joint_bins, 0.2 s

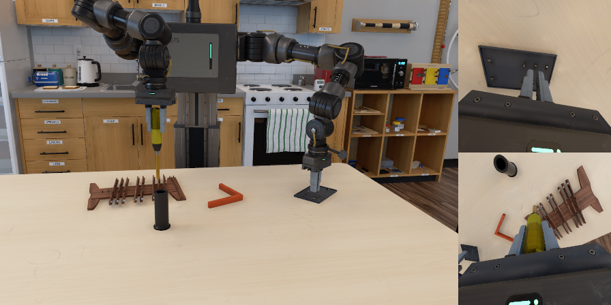R joints 108 5 -112 89 -70 18 4, 539 -57 256, 0 0 -100, -17 -98 0, 29. L joints 84 60 -120 99 -55 -8 -6, 431 460 37, 0 0 -100, 73 -68 0, 8. Torso joints 772. Base. Camera 1677 187 503, -96 -2 -27, -3 100 2

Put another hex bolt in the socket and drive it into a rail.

128 128 128 128 128 128 128 0 125 127 128 126 130 128 127 21 128 128 128 128
